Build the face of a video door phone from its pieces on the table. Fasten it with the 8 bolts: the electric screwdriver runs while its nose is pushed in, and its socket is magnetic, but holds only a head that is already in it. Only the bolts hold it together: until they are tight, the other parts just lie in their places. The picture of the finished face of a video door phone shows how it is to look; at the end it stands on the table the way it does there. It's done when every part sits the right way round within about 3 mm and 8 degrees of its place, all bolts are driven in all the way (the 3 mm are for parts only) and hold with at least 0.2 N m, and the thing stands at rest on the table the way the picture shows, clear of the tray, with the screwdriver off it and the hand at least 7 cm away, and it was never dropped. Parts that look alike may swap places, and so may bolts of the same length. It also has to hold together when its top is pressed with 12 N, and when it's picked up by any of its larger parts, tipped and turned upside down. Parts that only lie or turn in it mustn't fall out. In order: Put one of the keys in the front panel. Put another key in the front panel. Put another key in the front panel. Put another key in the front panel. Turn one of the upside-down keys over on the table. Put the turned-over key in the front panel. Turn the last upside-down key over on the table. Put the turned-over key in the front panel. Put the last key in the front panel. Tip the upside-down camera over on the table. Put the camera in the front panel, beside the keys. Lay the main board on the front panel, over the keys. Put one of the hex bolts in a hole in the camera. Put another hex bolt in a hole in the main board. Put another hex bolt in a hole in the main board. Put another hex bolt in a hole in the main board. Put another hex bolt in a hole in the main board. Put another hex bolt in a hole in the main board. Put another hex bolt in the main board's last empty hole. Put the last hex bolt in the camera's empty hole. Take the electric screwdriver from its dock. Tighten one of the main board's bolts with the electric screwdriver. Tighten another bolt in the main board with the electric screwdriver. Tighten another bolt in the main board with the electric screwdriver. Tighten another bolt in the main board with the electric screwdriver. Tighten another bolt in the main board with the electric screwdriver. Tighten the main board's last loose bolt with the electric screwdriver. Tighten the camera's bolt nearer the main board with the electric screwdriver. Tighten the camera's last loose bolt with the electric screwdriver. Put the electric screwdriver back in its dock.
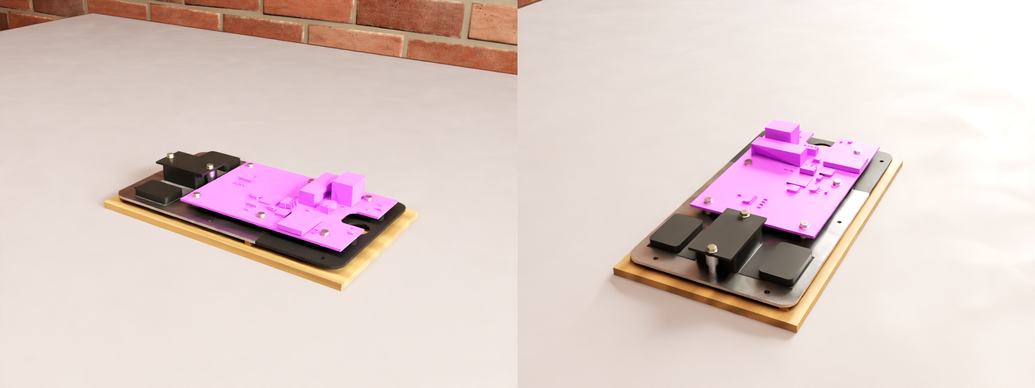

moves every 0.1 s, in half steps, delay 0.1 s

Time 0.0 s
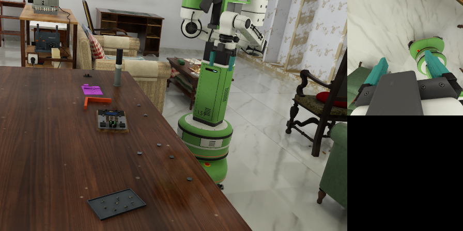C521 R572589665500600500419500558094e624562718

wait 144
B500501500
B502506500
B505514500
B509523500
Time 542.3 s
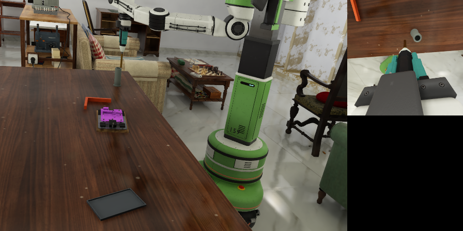C521 R440588742500600500459500591034e488540677

hold
hold
hold
hold
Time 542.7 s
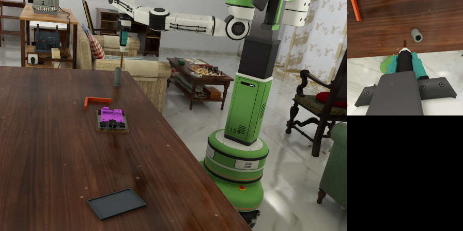C521 R440588742500600500459500591034e489540676

hold
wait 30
R501496497
R501496487500496500500
R500498470500492500500
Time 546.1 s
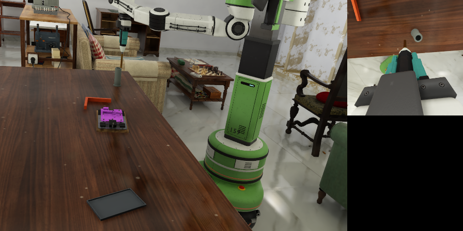C521 R440588741500600500459500591034e489540676

R501500450500486500500
R500498433500482500500
R501498413502476499500
R500500400502472499500
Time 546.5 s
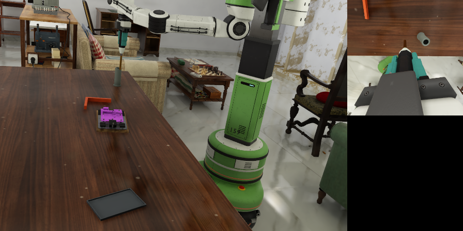C521 R440588730500600500449500586034e489542667

R502502395500472500500e514510408
R503504397500472500500
R500504396499472498500
R498504397499472498500
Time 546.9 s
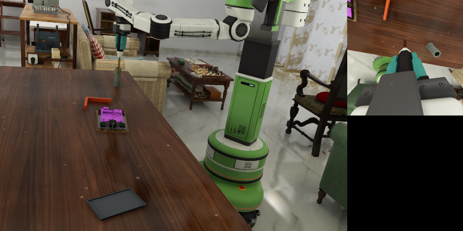C521 R441590707499600501432499573034e492546647

R498508397500472500500e530510425
R500510396500472500500
R502510395500470500500
R503512397499470498500
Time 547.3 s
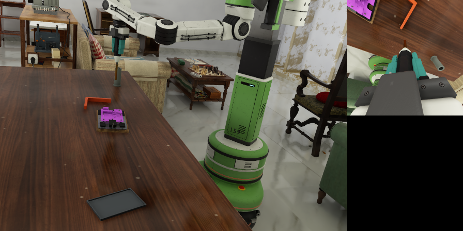C521 R441591688499600501420499560034e498548631

R501512398497472499500e536506440
R499512399498472501500
R501514398500472500500
R500514396500472500500
